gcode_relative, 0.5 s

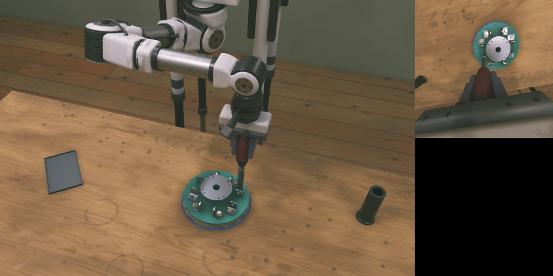R 595 218 189, 0 0 -100, -1 -100 0, 31. Base. Camera 1236 345 869, -68 -23 -70, -31 95 -1

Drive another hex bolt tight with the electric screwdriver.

G91 G1 X-0.5 Y0.6 Z-4.2 A0.0 B0.0 C0.0 S0.3
